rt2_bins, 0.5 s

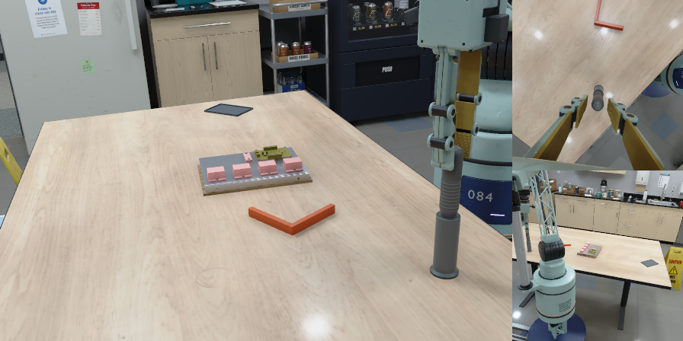R 611 -37 229, 2 0 -100, -95 32 -2, 52. Base. Camera 1488 57 550, -83 -42 -38, -43 90 -6

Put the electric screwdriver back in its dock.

0 128 128 160 128 128 128 180 128 128 128
